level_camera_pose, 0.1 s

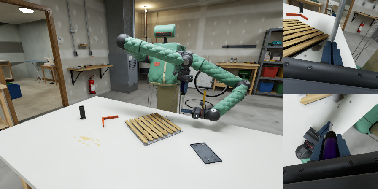R 309 285 980, 0 100 0, -45 0 89, 30. L 319 446 976, -87 6 49, 49 -1 87, 2. Base. Camera 539, 0 31 95, 100 0 0
R577571495500600500455500589030 L580612494413506549549499587002 B500500500

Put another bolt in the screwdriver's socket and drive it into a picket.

R577572495500600500455500589019 L580611494413506549549499587004
